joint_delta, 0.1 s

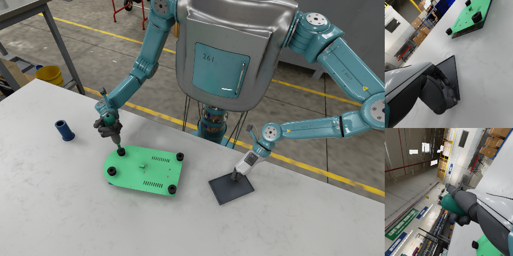R joints 7 20 2 87 135 -56 -1, 471 -196 976, 0 91 41, 100 0 -1, 0, tips 66 96 78, 21 30 75, 5 30 61. L joints 83 53 -134 124 -3 -49 99, 362 203 765, 0 0 -100, -93 38 0, 4, tips 17 -33 107, 18 -61 108, 6 -43 74. Torso joints 310. Base. Camera 790 129 1490, -61 -19 -77, -38 92 7

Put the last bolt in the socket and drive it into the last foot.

R500498501494502497497500t499500502i501503490m500505496 L474502523493498499488499t500499499i500501500m500500500 B500500500
